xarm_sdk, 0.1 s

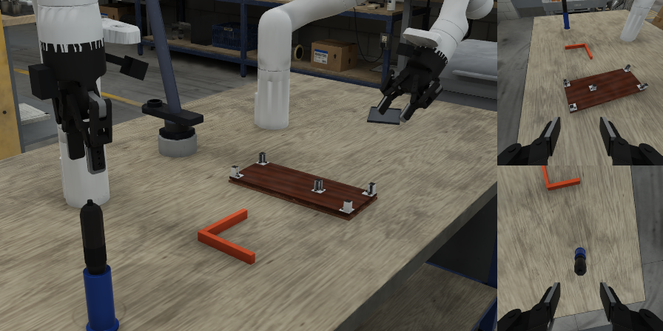R 438 -587 283, 0 1 -100, 98 -21 0, 56. L 526 150 186, -18 -67 -72, -97 25 1, 56. Camera 1074 -1027 571, -58 72 -38, 77 63 1
right.set_servo_cartesian([438.5, -587.2, 283.1, 179.9, -0.7, 77.7])
right.set_gripper_position(560)
left.set_servo_cartesian([526.3, 150.0, 185.8, 179.4, -43.8, -104.3])
left.set_gripper_position(557)

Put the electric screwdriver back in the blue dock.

finish()
